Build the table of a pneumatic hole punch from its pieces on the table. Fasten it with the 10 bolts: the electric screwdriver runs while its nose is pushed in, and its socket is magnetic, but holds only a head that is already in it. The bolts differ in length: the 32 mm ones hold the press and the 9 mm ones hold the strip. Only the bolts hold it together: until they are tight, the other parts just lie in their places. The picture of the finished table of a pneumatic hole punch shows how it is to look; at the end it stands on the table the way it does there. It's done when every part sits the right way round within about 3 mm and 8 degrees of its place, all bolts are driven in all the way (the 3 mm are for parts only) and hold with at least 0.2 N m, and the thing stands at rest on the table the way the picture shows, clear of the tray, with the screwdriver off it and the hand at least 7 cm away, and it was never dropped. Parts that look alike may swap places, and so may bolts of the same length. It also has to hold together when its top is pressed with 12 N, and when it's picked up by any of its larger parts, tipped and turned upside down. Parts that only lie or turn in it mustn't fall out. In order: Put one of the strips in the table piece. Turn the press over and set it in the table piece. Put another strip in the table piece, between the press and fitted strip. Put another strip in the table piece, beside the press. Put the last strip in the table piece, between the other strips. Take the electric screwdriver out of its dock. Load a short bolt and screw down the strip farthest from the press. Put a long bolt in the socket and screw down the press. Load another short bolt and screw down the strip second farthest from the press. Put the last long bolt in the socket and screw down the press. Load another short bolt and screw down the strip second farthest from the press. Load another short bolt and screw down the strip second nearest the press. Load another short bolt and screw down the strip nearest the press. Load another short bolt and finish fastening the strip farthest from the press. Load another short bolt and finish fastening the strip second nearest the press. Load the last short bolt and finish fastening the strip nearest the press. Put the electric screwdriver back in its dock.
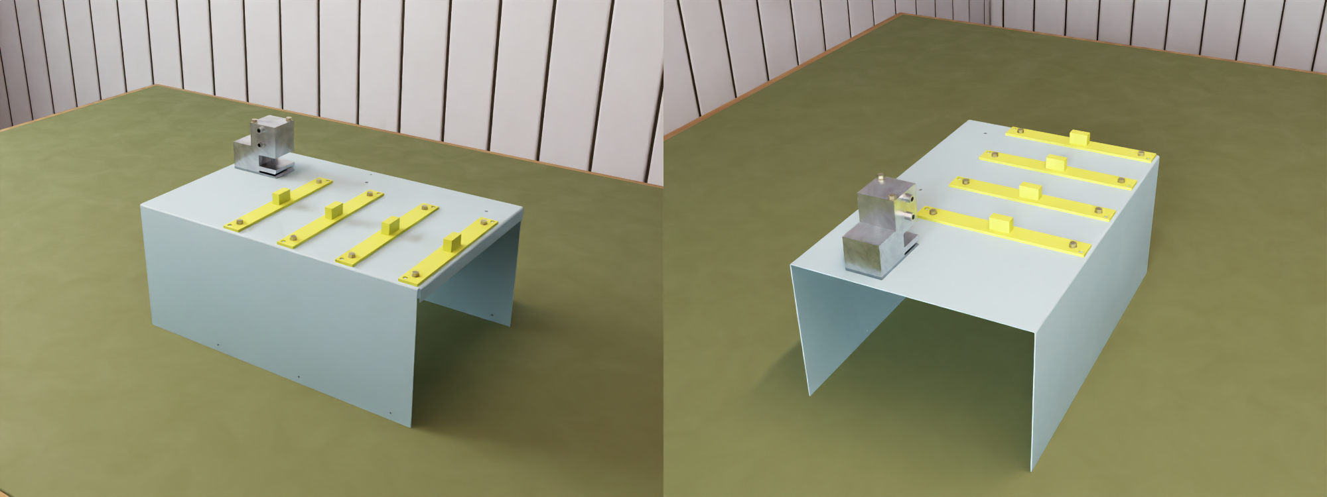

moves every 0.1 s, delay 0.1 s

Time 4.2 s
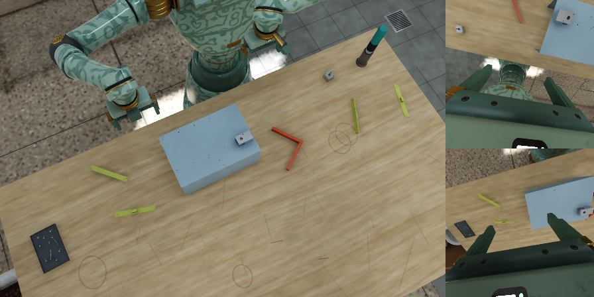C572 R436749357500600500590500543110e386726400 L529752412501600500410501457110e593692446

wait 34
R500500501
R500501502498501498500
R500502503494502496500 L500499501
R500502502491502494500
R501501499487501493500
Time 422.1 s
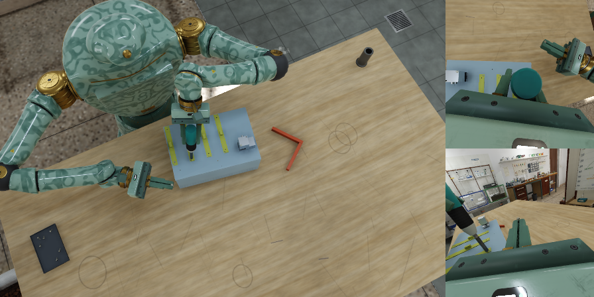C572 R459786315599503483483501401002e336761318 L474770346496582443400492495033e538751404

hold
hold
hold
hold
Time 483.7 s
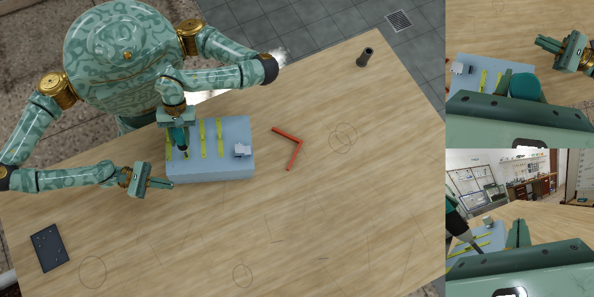C572 R458786315599503483483501401002e336761318 L465771345505586449400503496033e529742395

hold
hold
hold
hold
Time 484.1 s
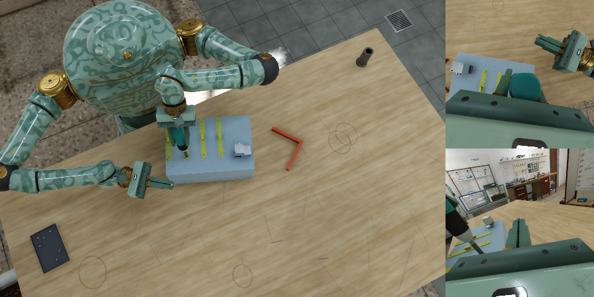C572 R458786315599503483483501401002e336761318 L465771345505586449400503496033e529742395

hold
hold
hold
hold
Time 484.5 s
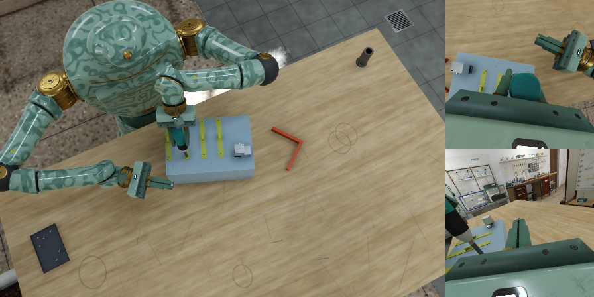C572 R458786315599503483483501401002e336762318 L465771345505586449400503496033e529742395

hold
hold
hold
L500498502501500500500
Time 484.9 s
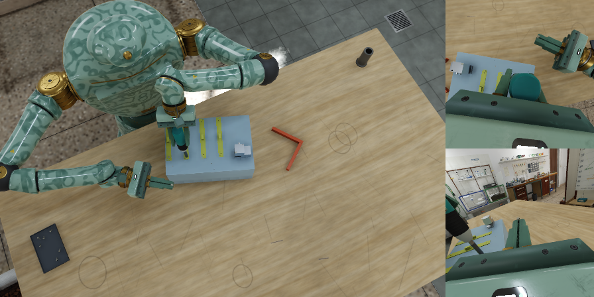C572 R458786315599503483483501401002e336761318 L465771345505586449400503496033e529742395

L499495502499500499500
L499495502
hold
L500497501499500500500
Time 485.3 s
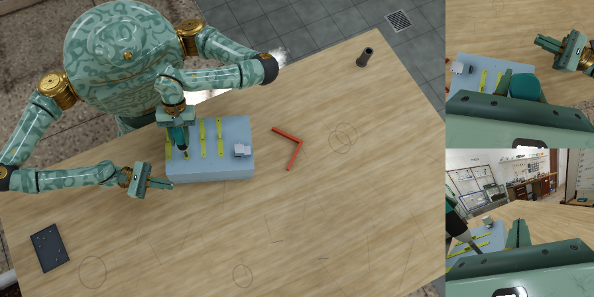C572 R459786315599503483483501401002e336761318 L465770345505586448400504496033e529742396

L500499501
L501501501
L502504502500500501500
L502505502
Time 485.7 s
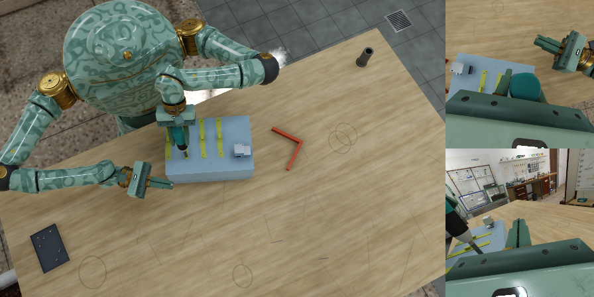C572 R458786315599503483483501401002e336761318 L465771345504585447400503496033e530742396

L502505502501500501500
L503505502501500502500
L504505502
L503504501502502502500
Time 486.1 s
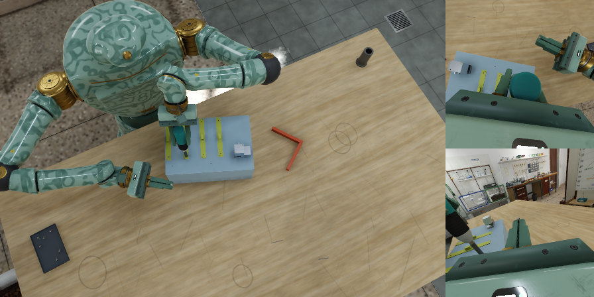C572 R458786315599503483483501401002e336762318 L466771346503584445400500494033e531744397

L502504501
hold
hold
hold
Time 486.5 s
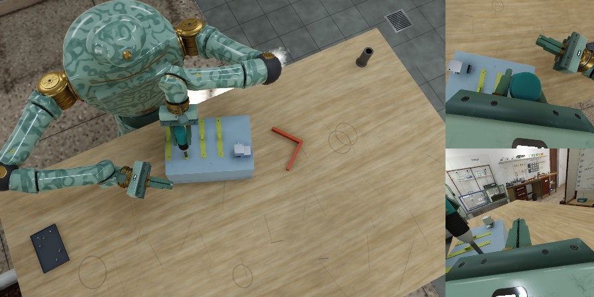C572 R458786315599503483483501401002e336762318 L467772346502584446400499495033e532745397

hold
hold
hold
hold
